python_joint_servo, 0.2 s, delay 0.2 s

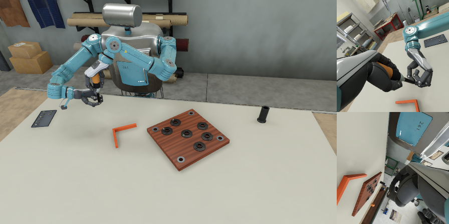R joints 81 29 -55 73 131 -80 -149, 578 -34 924, 33 87 -37, -94 35 0, 0, tips 18 40 106, 19 54 108, 7 45 64. L joints 102 12 -52 85 67 -88 26, 590 -23 1034, -1 -11 -99, -76 65 -6, 21, tips 15 -22 125, 24 -59 126, 6 -57 126. Torso joints 164. Base. Camera 1351 481 1550, -76 -16 -63, -18 98 -3
right.servo_j([1.410, 0.505, -0.962, 1.270, 2.293, -1.399, -2.598])
right.gripper.move(0.000)
right.move_thumb(0.018, 0.040, 0.106)
right.move_index(0.019, 0.054, 0.108)
right.move_middle(0.007, 0.045, 0.064)
left.servo_j([1.773, 0.203, -0.909, 1.480, 1.170, -1.531, 0.453])
left.gripper.move(0.021)
left.move_thumb(0.015, -0.022, 0.125)
left.move_index(0.024, -0.059, 0.126)
left.move_middle(0.006, -0.057, 0.126)
torso.move(0.164)
base.move(0.000, 0.000, 0.000)

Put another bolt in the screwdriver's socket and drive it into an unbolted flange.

right.servo_j([1.410, 0.505, -0.962, 1.271, 2.293, -1.399, -2.597])
right.move_thumb(0.018, 0.043, 0.104)
right.move_index(0.020, 0.050, 0.105)
left.servo_j([1.774, 0.203, -0.908, 1.483, 1.171, -1.534, 0.455])
left.gripper.move(0.006)
left.move_thumb(0.016, -0.036, 0.122)
left.move_index(0.023, -0.050, 0.123)
left.move_middle(0.006, -0.053, 0.124)
